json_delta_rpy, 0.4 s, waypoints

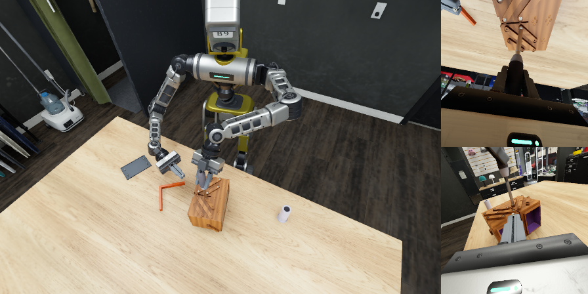R 534 -86 169, 50 86 -9, 87 -50 0, 2. L 605 47 277, 53 -15 -84, 27 96 0, 29. Base. Camera 969 240 1000, -60 -18 -78, -25 97 -3

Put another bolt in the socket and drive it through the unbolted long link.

{"right": {"position": {"x": -1.1, "y": -0.2, "z": 0.5}, "rotation": {"roll": 0.0, "pitch": -0.1, "yaw": 0.0}, "grip": 0.00}, "left": {"position": {"x": -22.1, "y": -42.1, "z": 53.2}, "rotation": {"roll": 0.1, "pitch": 0.0, "yaw": -0.9}, "grip": 0.18}, "base": {"forward": -0.1, "left": 0.0, "turn_left": 0.0}}
